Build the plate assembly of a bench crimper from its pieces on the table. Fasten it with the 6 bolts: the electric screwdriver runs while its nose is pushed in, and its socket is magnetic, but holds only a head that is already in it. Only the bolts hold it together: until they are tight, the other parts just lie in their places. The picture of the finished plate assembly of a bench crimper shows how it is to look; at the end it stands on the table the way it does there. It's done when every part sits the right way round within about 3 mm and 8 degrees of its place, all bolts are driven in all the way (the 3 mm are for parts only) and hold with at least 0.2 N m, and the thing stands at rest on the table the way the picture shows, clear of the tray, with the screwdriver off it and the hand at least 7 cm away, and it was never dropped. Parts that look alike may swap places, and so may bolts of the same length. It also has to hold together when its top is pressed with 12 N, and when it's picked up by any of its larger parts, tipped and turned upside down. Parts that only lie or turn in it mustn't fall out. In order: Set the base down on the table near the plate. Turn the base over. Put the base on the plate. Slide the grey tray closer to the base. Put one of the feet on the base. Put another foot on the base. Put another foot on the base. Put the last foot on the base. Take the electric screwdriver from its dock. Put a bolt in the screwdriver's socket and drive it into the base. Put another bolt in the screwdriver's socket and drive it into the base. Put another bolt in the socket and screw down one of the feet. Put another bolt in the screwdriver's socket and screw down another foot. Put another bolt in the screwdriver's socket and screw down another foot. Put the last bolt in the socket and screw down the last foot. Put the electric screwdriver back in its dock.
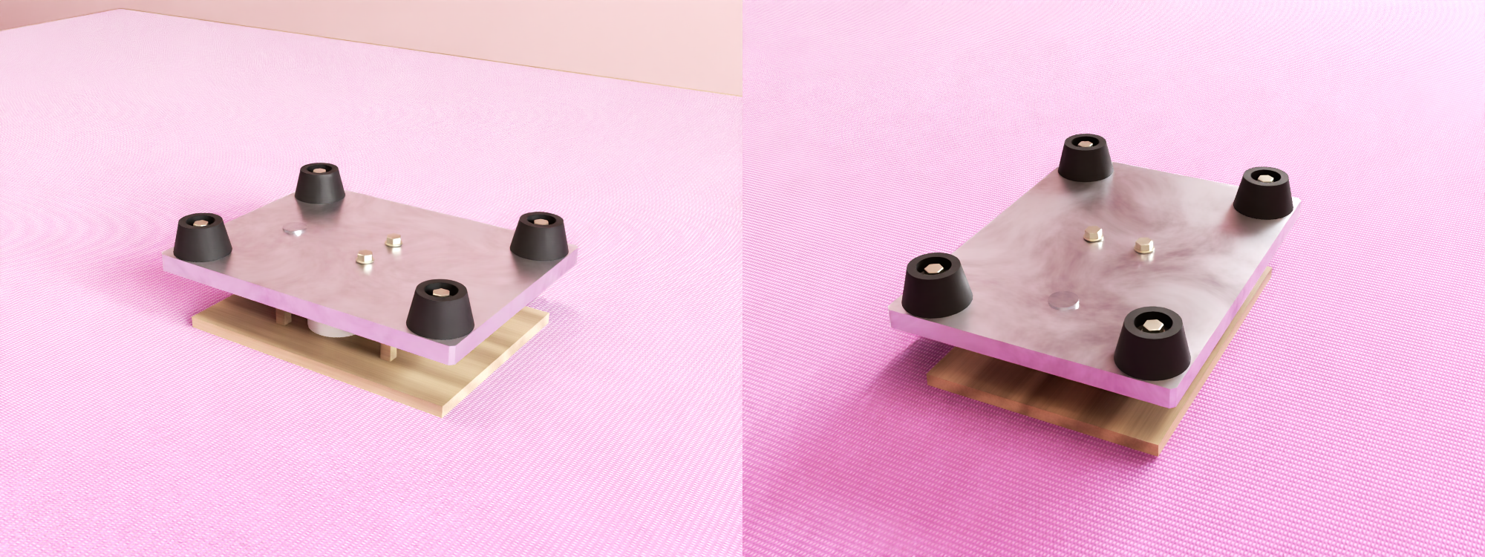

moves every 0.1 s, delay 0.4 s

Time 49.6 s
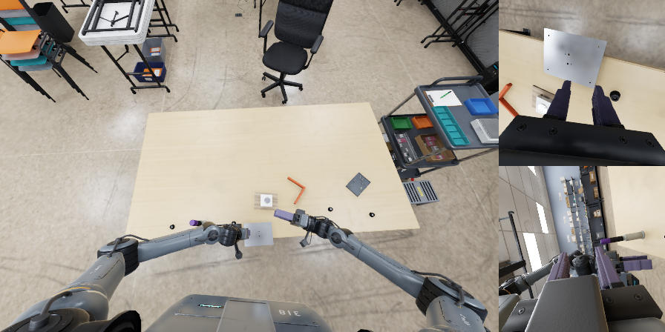C569 R529692270405500530500600500045e621625209 L494741249532595504405532494036e403641232

L470473557504500499500e490494502
L465470557504499500500e490494502
L461468554505499500500e490494502
L459468548505499500500e489493501
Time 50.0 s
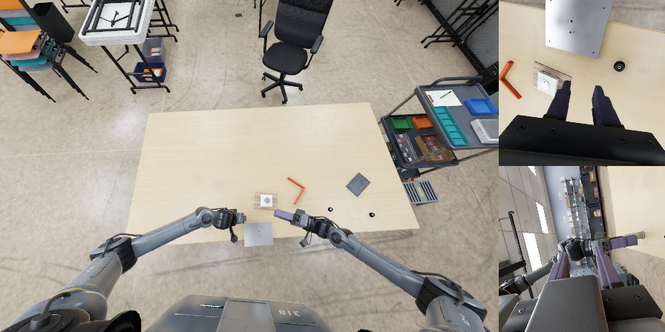C569 R529692270405500530500600500045e621625209 L488734269533594509406533494036e400640232

L458468542505500501500e490494501
L460469536504500501500e492494501
L464472529504499501500e493495501
L470477523503500501500e494496500
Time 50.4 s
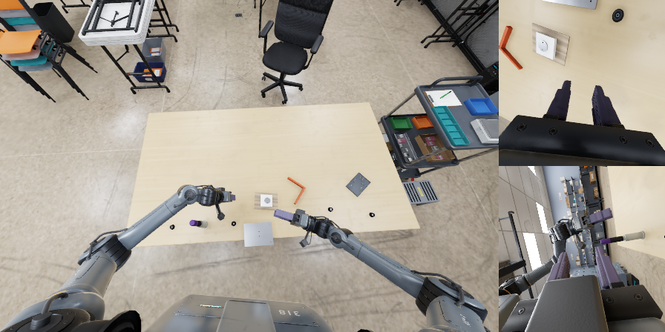C569 R529692270405500530500600500045e621625209 L473721294533593515406534496036e395637233

R500500500 L476483516502500501500
L484488511e497497500
L492494505501500500500
hold
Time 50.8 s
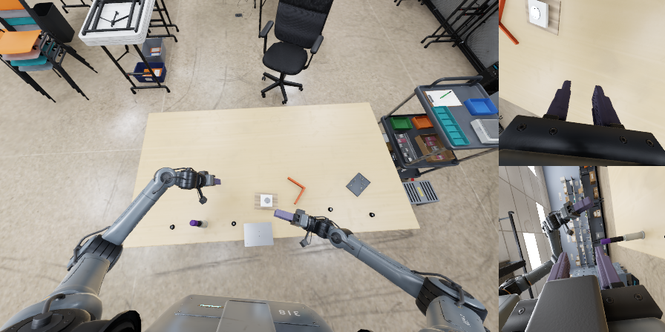C569 R529692271405500530500600500045e621625209 L455707310532592522406534498036e391634234

hold
hold
hold
B500500499
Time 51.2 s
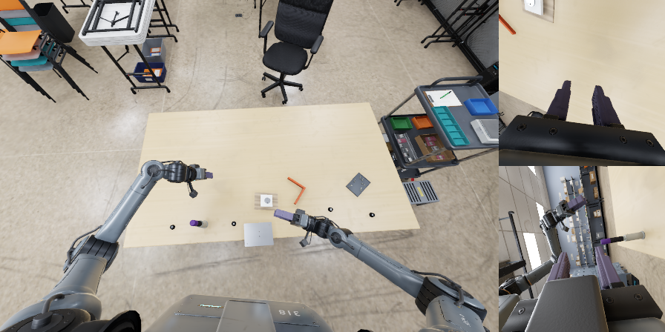C569 R529693271405500530500600500045e621625209 L447702315532592524406533499036e390633234

B499502495
B499506487
B498509478
B497512469
B496515462
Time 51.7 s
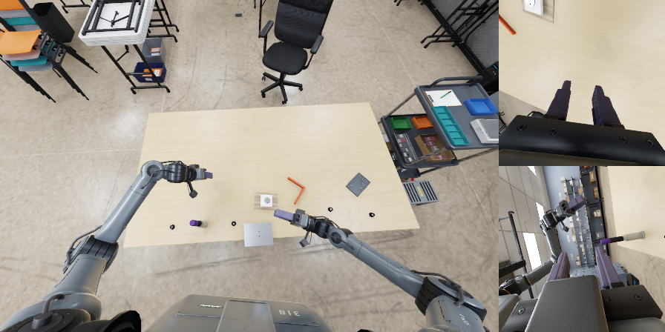C569 R529693271405500530500600500045e621625209 L447702315532592524406533499036e389633234

B495518455
B494521448
B494524442
B494526436
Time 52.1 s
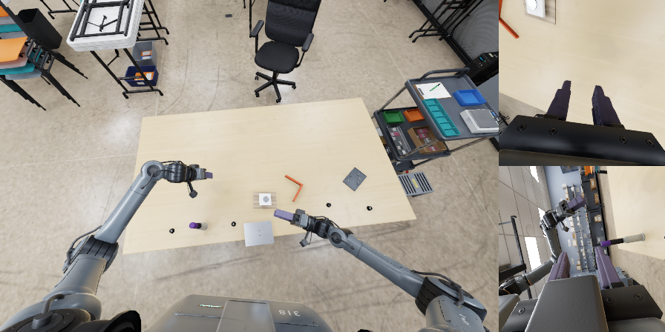C569 R529693271405500530500600500045e621625209 L447702315532592524406533499036e389633234

B494527432
B494529428
B493531424
B493532421
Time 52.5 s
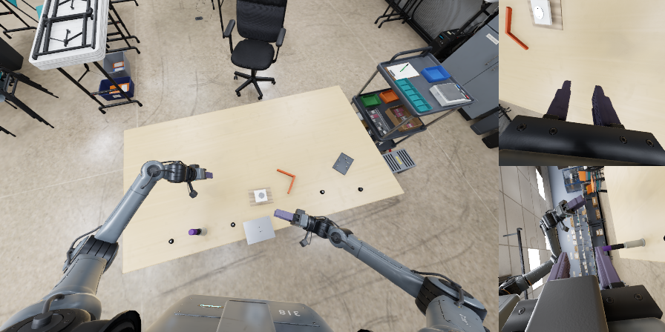C569 R529693270405500530500600500045e621625209 L447702315532592524406533499036e389633234

B493532420
B493532419
B493532420
B493532421
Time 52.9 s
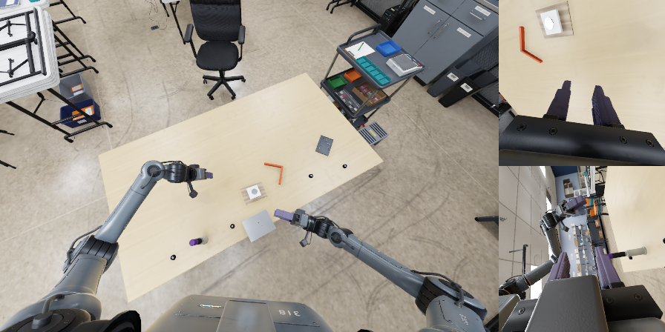C569 R529693271404500530500600500045e621625209 L447702315532592524406533499036e389633234

B493532423
B493530426
B493528429
B494527433
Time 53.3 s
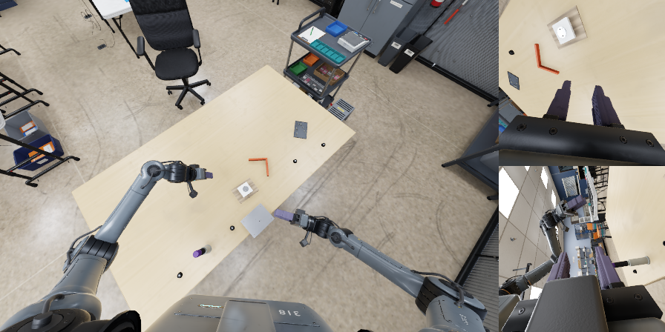C569 R529693271404500530500600500045e621625209 L447702315532592524406533499036e389633234

B494525439
B495522445
B495519451
B496517458
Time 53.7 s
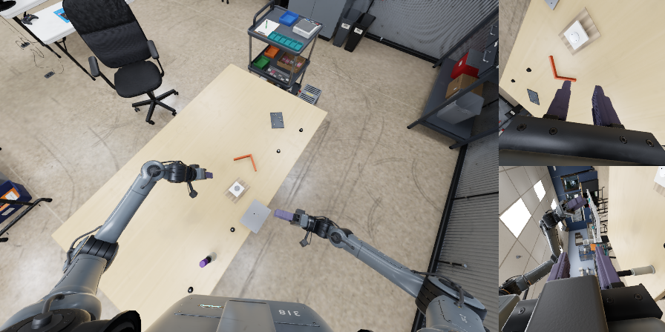C569 R529693271405500530500600500045e621625209 L447702315532592524406533499036e390633234

B496514466
B497510474
B498507482
B499504490
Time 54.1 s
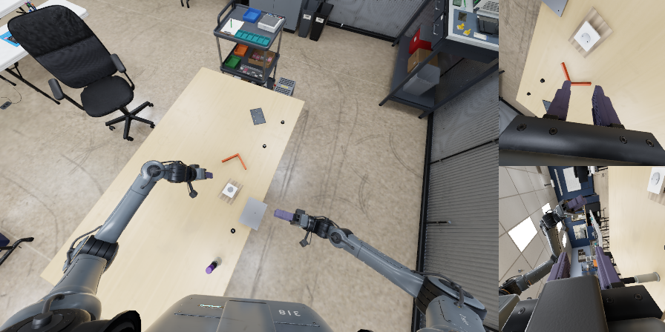C569 R529693271405500530500600500045e621625209 L447702315532592524406533499036e389633234

hold
hold
hold
hold
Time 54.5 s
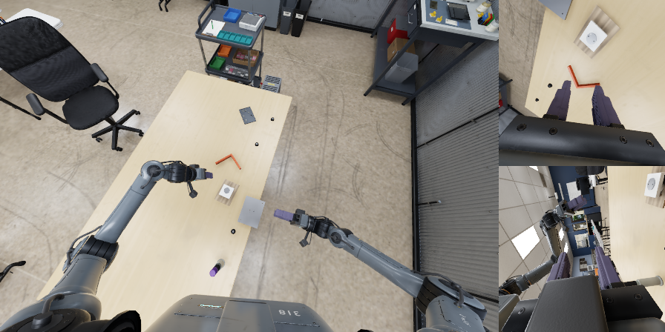C569 R529693271405500530500600500045e621625209 L447702315532592524406533499036e389633234

hold
hold
hold
hold
hold
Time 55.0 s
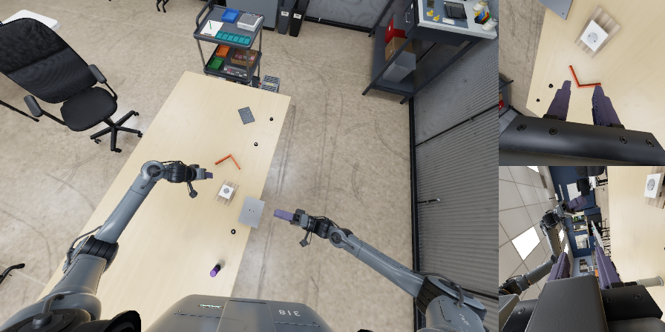C569 R529693271405500530500600500045e621625209 L447702315532592524406533499036e389633234

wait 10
R500502500 L500502500
R500506500e500506500 L500506500e500506500
R500511500e501512500 L500512500e500513500
R500517500e501517500 L500517499e500518500
R500522500e500522500 L500521500e500522500
R500526500e500527499 L500525500e500526500
R500529500e501530499 L500529500e499531501
R500532500e503533500 L500532500e498535501
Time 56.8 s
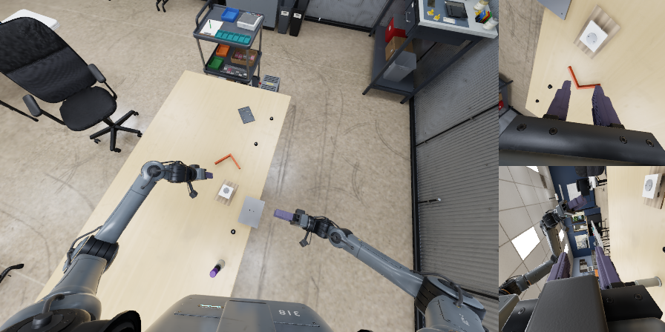C569 R529693271405500530500600500045e621625209 L447702315532592524406533499036e390633234

R500534500e505537500 L500534500e497539502
R500535500e508540499 L500535500e495543503
R500535500e511542498 L500535499e492547504
R500533500e515543498 L500533499e490549505
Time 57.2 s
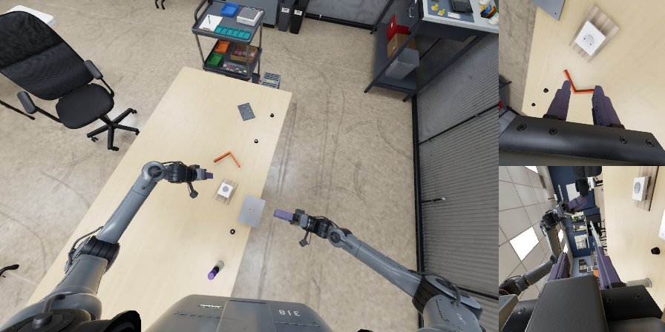C569 R529695271405500530500600500045e620626209 L447703315532592524406533499036e390634233

R499531500e518543498 L500530500e488550506
R500528500e521542497 L500527501e486550508
R499524501e523539497 L500523500e485548508
R500519501e524535497 L500518500e484545508
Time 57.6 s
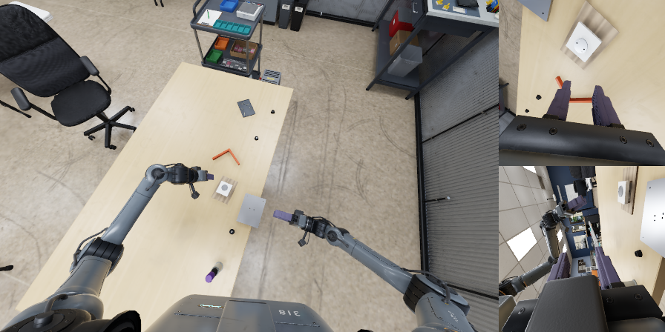C569 R529700271405500530500600500045e616630210 L447709315532592524406533499036e392636232

R500513500e524529496 L500513500e484539508
R500508500e523522497 L500507500e485531508
Re519515498 L500502500e488523507
Re514510498 Le491515506
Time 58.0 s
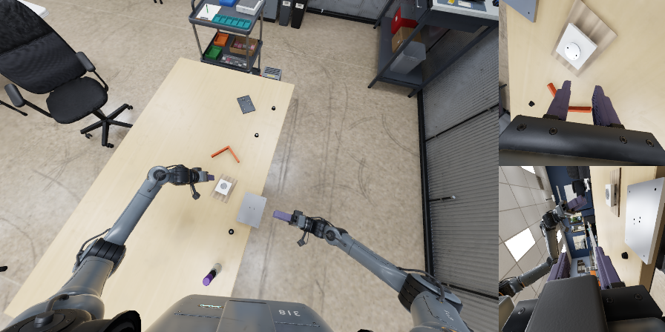C569 R529702270405500530500600500045e615631210 L447711315532592524406533499036e393636232

hold
hold
hold
hold
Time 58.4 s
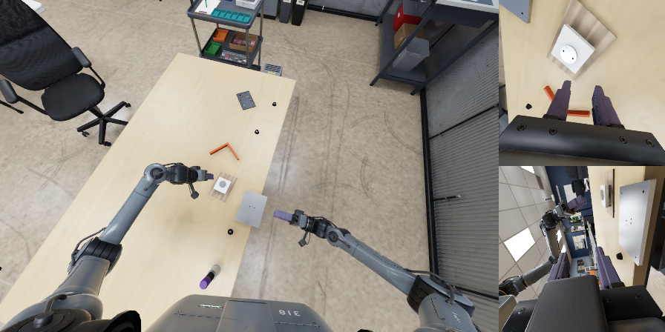C569 R529696270405500530500600500045e619627209 L447705315532592524406533499036e391634233

hold
hold
R500500500
hold
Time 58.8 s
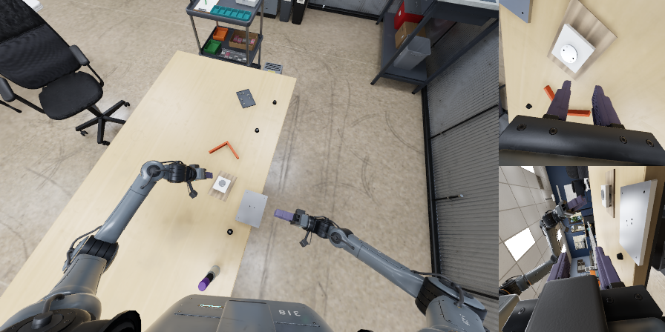C569 R529693271405500530500600500045e621625209 L447702315532592524406533499036e389633234

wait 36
R500507501
R499518501
R498528501
R498535501
R499538502
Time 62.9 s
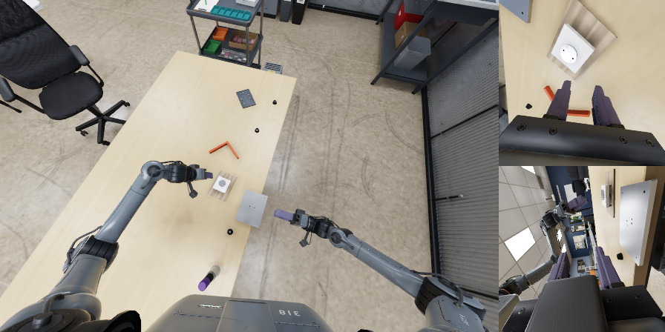C569 R529693271405500530500600500045e621625209 L447702315532592524406533499036e390633234

R498538502500501500500
R497537502
R496536502
R492528503
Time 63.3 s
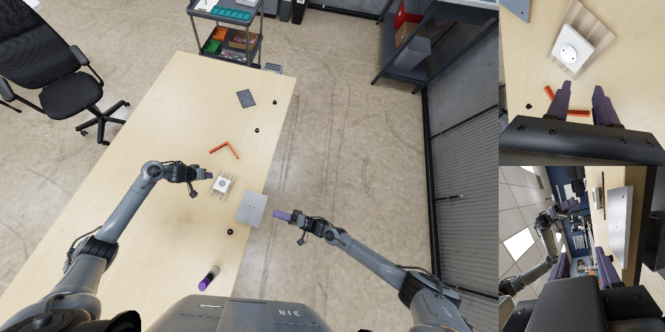C569 R529704271404500530500600500045e613632212 L447702315532592524406533499036e390633234

R485516505
R481508506
R479503507
R481500507
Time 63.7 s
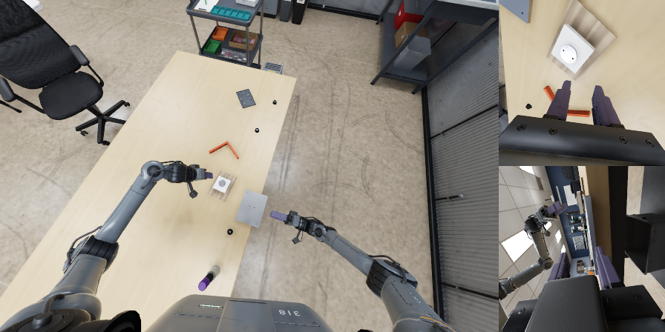C569 R528721272405499530499600500045e598641219 L447702315532592524406533499036e390633234

R485499506
R488499504
R489499503
R492499503
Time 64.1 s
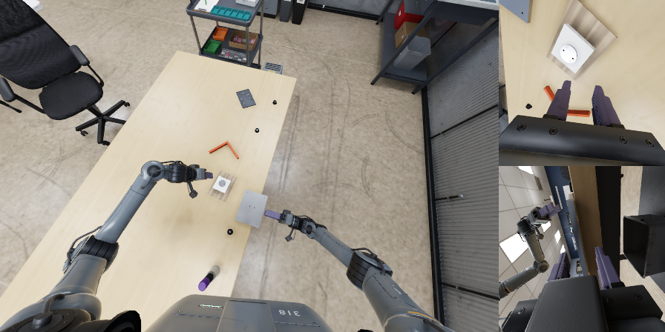C569 R520725274405499530499600500045e588644223 L447702315532592524406533499036e390633234

hold
hold
R500500499500500500460
R500500499500500500460
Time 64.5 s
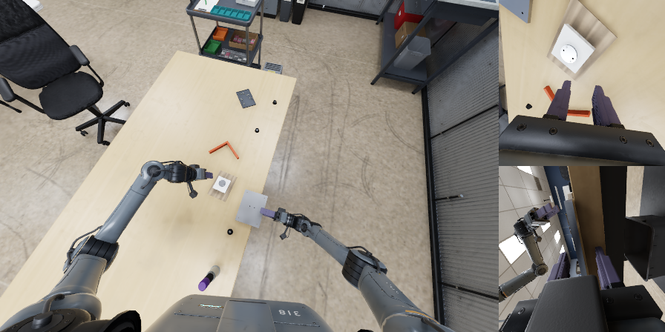C569 R514725276405500530500600500045e586645224 L447702315532592524406533499036e390633234

R500500500500500500460
hold
R500500500500500500466
hold
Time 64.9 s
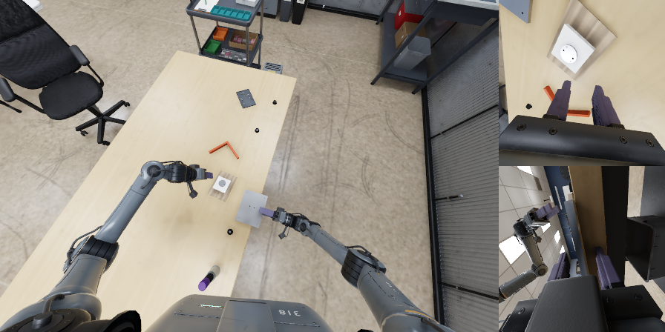C569 R513725277405500530500600500045e585645224 L447702315532592524406533499036e390633234

hold
hold
hold
hold
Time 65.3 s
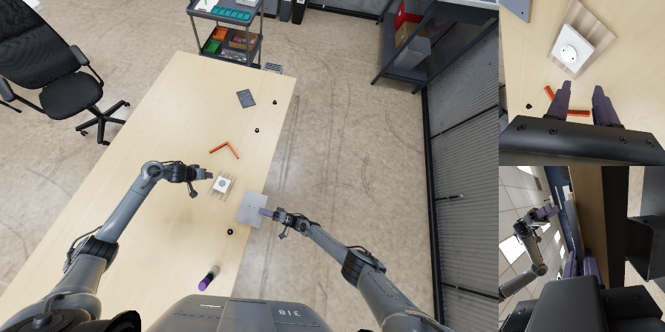C569 R513725277405500530500600500009e585645224 L447702315532592524406533499036e390633234

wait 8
R499499500
R499493500
R499485500501500500500
R500479501
R501478500
R501485500
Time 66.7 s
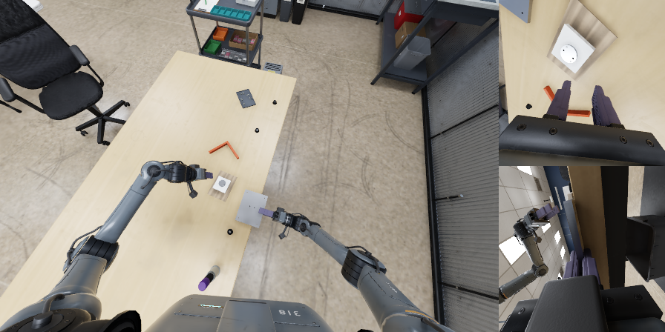C569 R513725277405500530500600499009e585645224 L447702315532592524406533499036e389633234

R500494500
hold
hold
hold
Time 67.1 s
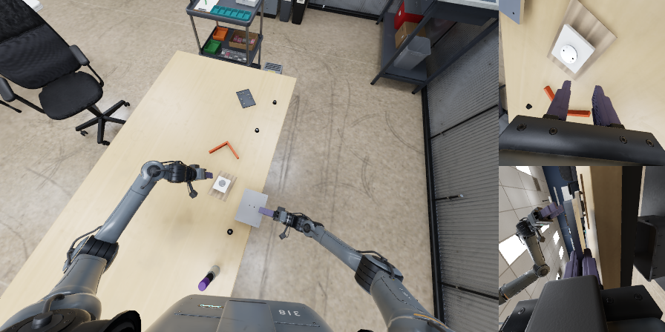C569 R513718277405501531501600500009e595642220 L447702315532592524406533499036e389633234

R500498500501500502500
hold
hold
hold
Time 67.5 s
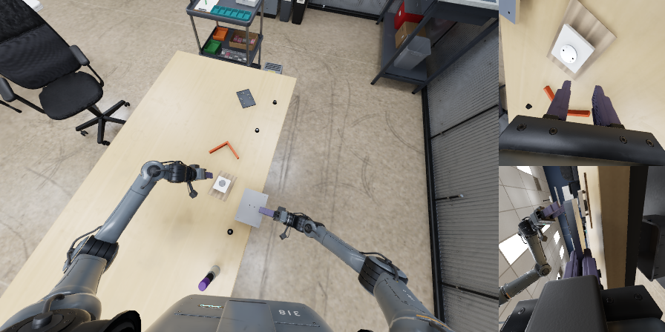C569 R513716276405501531501600500009e596642219 L447702315532592524406533499036e390633234

hold
hold
hold
hold
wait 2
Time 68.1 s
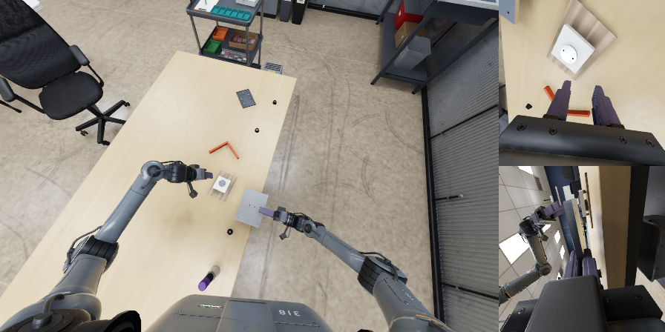C569 R513716276405500531500600500009e596642219 L447702315532592524406533499036e390633234

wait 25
R500498501
R499494501500500496500e516493499
R498489501499500489500
R498485501498500486500
R496483501499499485500
R495483501499499485500
R496483501498499486500
R497482501498498486500
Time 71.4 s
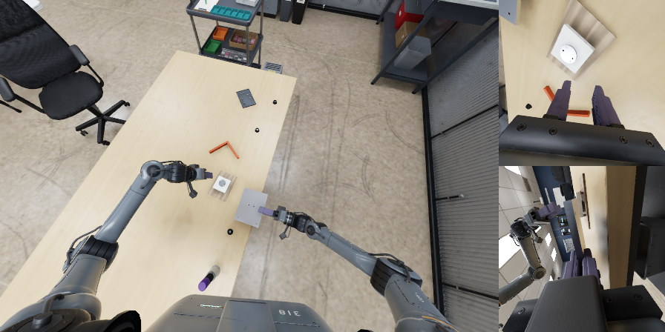C569 R512713277406512531513599499009e602638219 L447701315532592524406533499036e389633234

R496481501499498485500
R496482502499498485500
R496483502498498486500
R497482502498498486500
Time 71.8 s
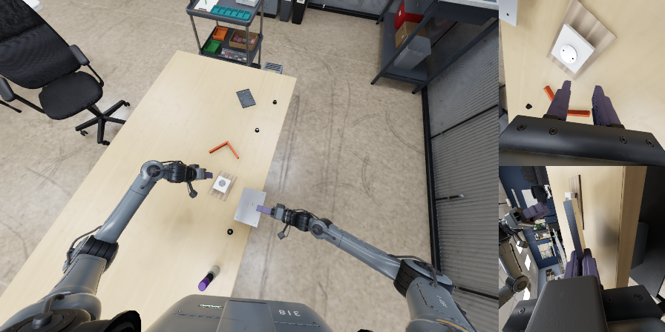C569 R510706277412537529537593496009e614630219 L447701315532592524406533499036e389633234

R497481501498498485500
R497482500498498485500
R497482500497497485500
R497482501497497485500
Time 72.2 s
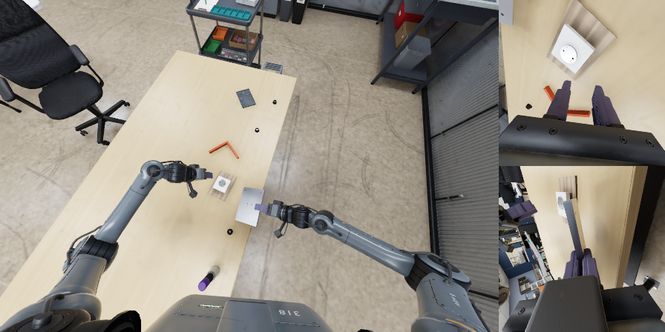C569 R508699278423559525560580494009e618625223 L447701315532592524406533499036e389633234

R497481503497497486500
R497481502498496485500
R498481502499493485500
R498483502502486486500
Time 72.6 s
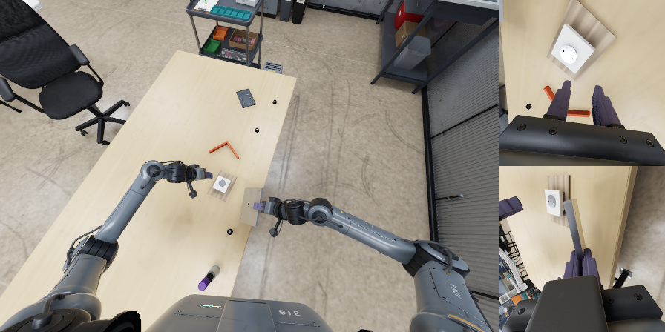C569 R507692278440578519578562494009e617622231 L447701315532592524406533499036e389633234

R499487501506478487500
R499492500508474491500e484489525
R499496500509472495500
R501499500510472497500
